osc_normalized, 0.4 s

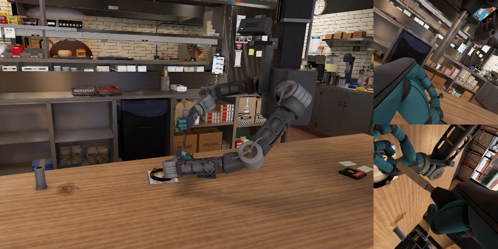R 572 107 259, 97 -2 -25, -8 93 -36, 0, tips 37 65 102, 20 36 71, 5 37 70, -9 34 66. L 465 92 89, -79 -53 -30, -49 85 -21, 0, tips 18 -40 105, 19 -54 107, 6 -45 63, -11 -43 56. Base. Camera 563 1396 623, -5 -96 -27, -100 4 3

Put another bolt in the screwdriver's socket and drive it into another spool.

[-0.022, -0.011, -0.006, 0.000, 0.000, 0.000, 1.00, 0.000, 0.000, 0.000, 0.000, 0.000, 0.000, 0.000, 0.000, 0.000, 0.000, 0.000, 0.000, 0.101, 0.004, 0.092, -0.125, 0.363, 0.201, 1.00, 0.000, 0.000, 0.000, 0.000, 0.000, 0.000, 0.000, 0.000, 0.000, 0.000, 0.000, 0.000, 0.000, 0.000, 0.000]
